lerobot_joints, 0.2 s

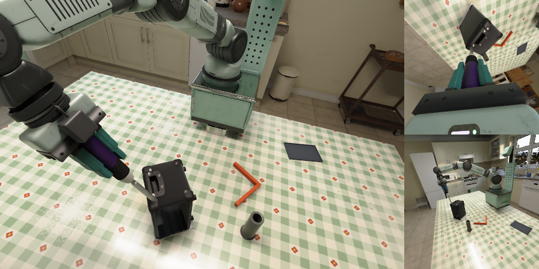R joints 23 56 17 43 9 95 -94, 591 -121 348, -13 43 -89, -98 9 19, 30. Camera 764 76 651, -70 -14 -70, -28 95 9
{"j1.pos": 23.0, "j2.pos": 56.0, "j3.pos": 17.4, "j4.pos": 43.4, "j5.pos": 9.0, "j6.pos": 95.1, "j7.pos": -93.7, "grip.pos": 32}

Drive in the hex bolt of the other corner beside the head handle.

{"j1.pos": 20.3, "j2.pos": 49.9, "j3.pos": 15.7, "j4.pos": 52.1, "j5.pos": 6.1, "j6.pos": 88.6, "j7.pos": -91.8, "grip.pos": 0}
